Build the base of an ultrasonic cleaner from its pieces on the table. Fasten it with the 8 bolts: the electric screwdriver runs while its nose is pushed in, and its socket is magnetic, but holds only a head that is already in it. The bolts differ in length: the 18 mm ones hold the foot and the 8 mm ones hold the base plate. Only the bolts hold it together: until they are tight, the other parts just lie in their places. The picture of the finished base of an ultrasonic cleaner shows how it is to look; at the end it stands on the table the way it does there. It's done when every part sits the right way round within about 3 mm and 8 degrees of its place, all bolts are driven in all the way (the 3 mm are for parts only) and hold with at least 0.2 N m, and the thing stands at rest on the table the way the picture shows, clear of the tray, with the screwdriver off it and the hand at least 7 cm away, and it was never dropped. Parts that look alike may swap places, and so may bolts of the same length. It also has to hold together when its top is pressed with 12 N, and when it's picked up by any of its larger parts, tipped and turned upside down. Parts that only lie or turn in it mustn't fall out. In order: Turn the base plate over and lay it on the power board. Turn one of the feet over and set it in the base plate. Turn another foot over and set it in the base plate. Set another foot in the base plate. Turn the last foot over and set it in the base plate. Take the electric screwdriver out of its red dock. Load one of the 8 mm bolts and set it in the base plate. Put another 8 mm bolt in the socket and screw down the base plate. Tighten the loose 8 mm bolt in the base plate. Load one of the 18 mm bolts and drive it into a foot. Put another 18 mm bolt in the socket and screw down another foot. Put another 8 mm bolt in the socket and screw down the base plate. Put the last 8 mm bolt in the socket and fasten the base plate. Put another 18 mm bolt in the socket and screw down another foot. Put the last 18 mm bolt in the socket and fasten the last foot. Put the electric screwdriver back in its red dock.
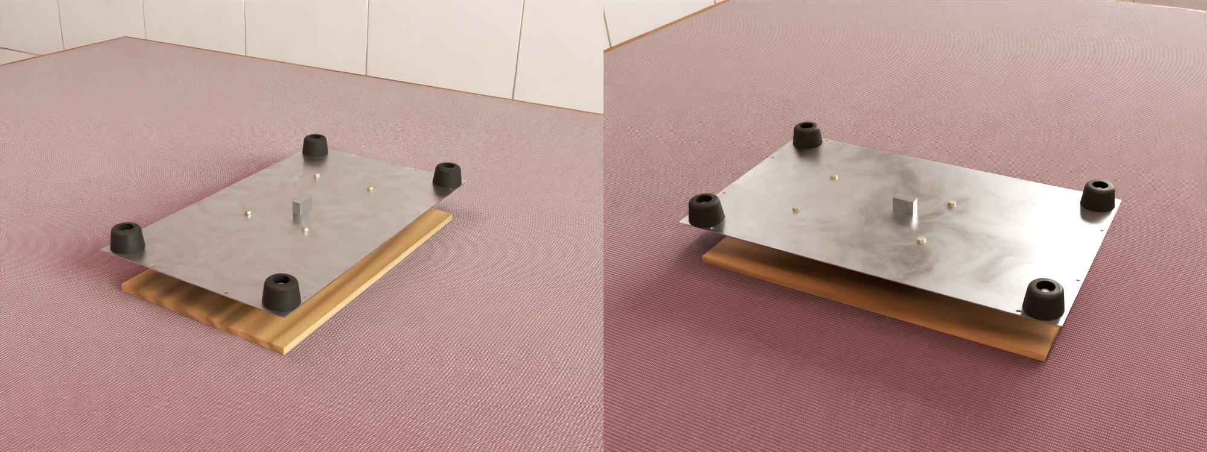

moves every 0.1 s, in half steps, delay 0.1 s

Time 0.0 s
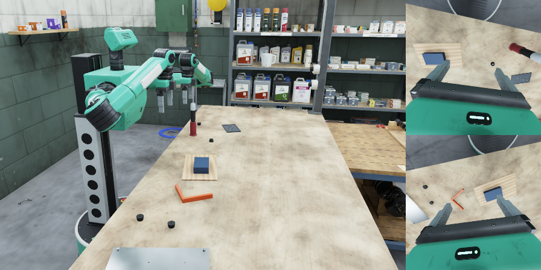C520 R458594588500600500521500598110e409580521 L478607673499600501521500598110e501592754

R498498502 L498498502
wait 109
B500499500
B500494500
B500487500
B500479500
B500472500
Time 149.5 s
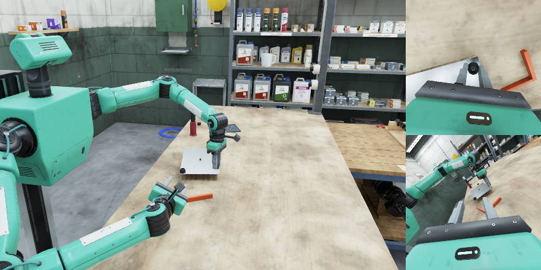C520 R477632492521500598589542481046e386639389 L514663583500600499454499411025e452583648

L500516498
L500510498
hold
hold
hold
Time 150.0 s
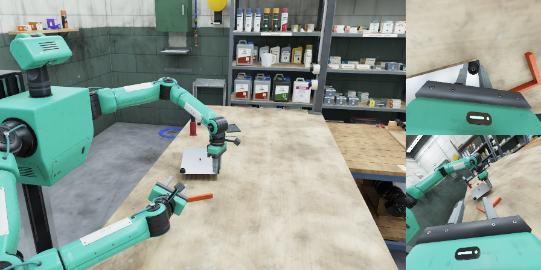C520 R477632492521500598589542481046e386639389 L515667583500600499454500411025e452584648

hold
hold
L498498500
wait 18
L498500498
L498502498500500498500
L498504498
L496504500
L496502500
hold
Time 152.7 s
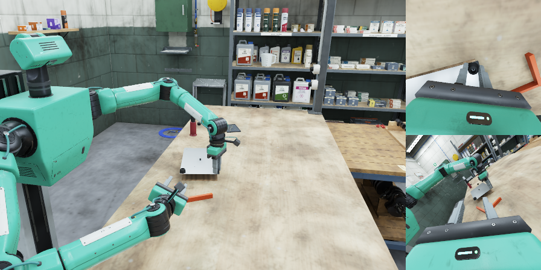C520 R477632492521500598589542481046e386639389 L515668583501600499454500411025e452585647

hold
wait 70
L498498500500500498519
hold
hold
hold
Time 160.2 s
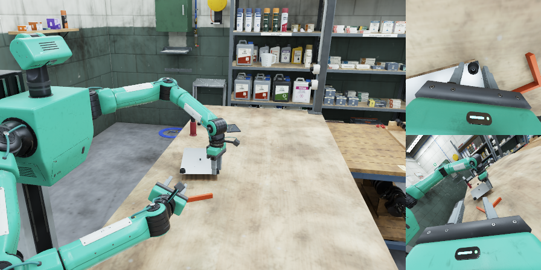C520 R477632492521500598589542481046e386639389 L514668583502600500454500411044e452585648

R498498500498500498500
R496500500496498500500 L498492500
R496504498492498501500 L496482500
R494508497484498502500 L490470497
R492510497476498503500 L483458492500502500500
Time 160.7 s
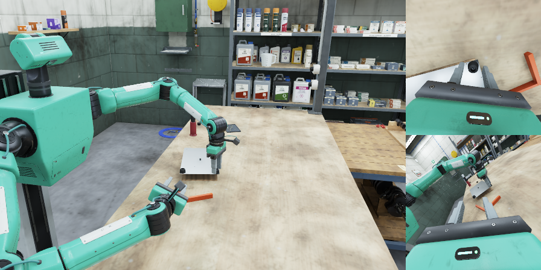C520 R477633491520504598589542480046e387638389 L514666583502600500454500411044e452584648

R490512495470498503500 L465448488500504500500
R489514493465498504503 L447442484500506502500
R487514493465496504500 L434442477500506502500
R489514491465496504500 L427446472500508500500
R489514491465498504495 L423444472500508500500e487472513
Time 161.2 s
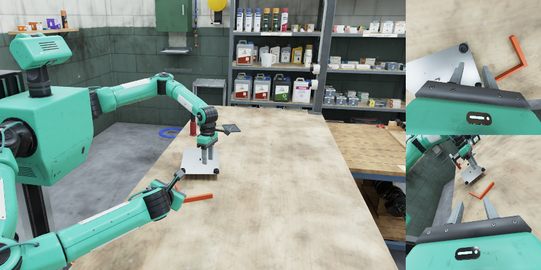C520 R475637490517533593588537471049e390624384 L502652578501600499450500413044e448579652

R489514489463498504500 L420436473500508502500
R487514489463496504500 L420434475500510502500
R489516491465496504500 L418436473500510502500
R491514491465498504500 L419438469500508502500
R489514487465498504500 L417442467502508502500
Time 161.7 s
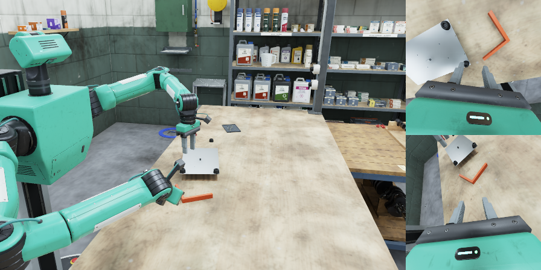C520 R472641487513561578588530462044e395610382 L481636571501600499443500418044e444573656

R487514487465496504500 L413440467502508502500e497466490
R487514487463496506500e531462511 L411436466500510502500
R489512487463498506500 L413436467500510502500
R489508487465498504500 L417438469500508502500
R489514489465496504500 L425446472500508502500
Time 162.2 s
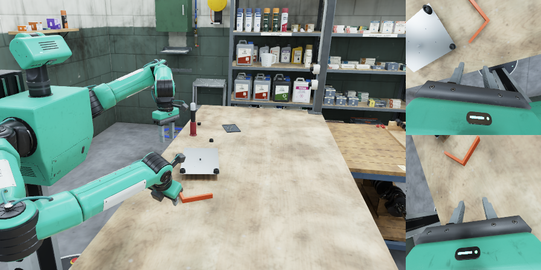C520 R470645484508584554587520456044e402600385 L459620562501600500436500423044e443563654

R491512489465496504500 L434452475500506502500
R489510487465498504500 L454464481500504502500
R487508487463498504500 L473476489
R487508487463496504500 L487488495500502500500
R489508489465496504500
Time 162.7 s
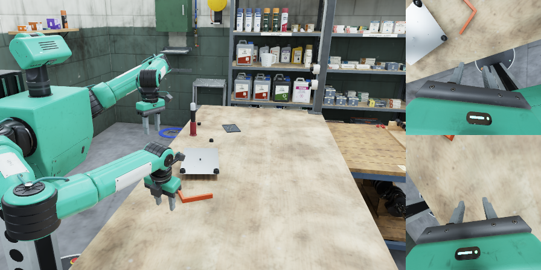C520 R467649480503597525588509454044e410592390 L447610557500600500433500426044e443556650

R489506487469498505500
R491506489474498503500
R493504489482498502500e518482518
R495502493490500501500
R496500496
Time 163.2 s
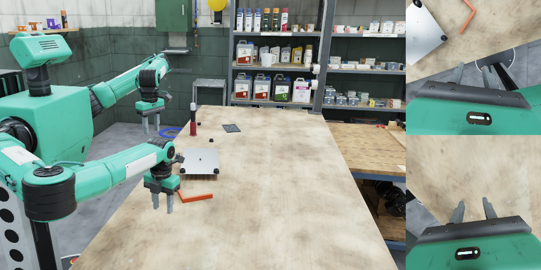C520 R466651477500600501589501455044e417586397 L446610557500600500433500426044e444556649

R496500500498500500500
hold
hold
hold
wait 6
B500504500
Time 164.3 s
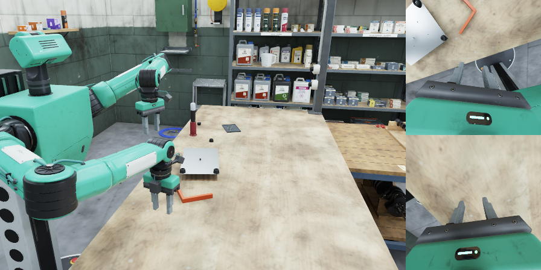C520 R465651477500600500589500454044e418586397 L446610557500600500433500426044e444555649

B500509500
B500514500
B500519500
B500524500
B499529500
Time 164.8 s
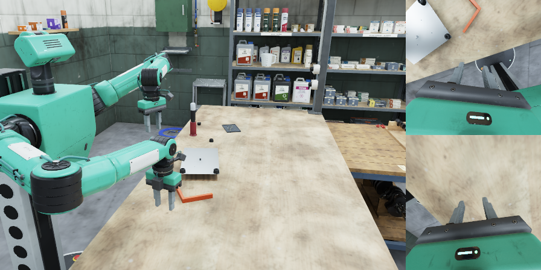C520 R467651483500600500589500454044e419586403 L448610563500600500433500426044e445555655

B499534500
B499539500
B500543500
B500547500
B499551500
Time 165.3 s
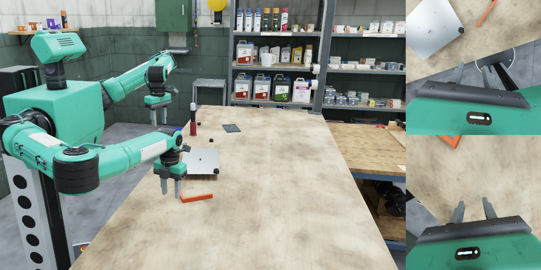C520 R471651503500600500589500454044e422586422 L452610583500600500433500426044e449555674

B499555501
B499559501
B499561500
B499565500
R498498500 B499567500
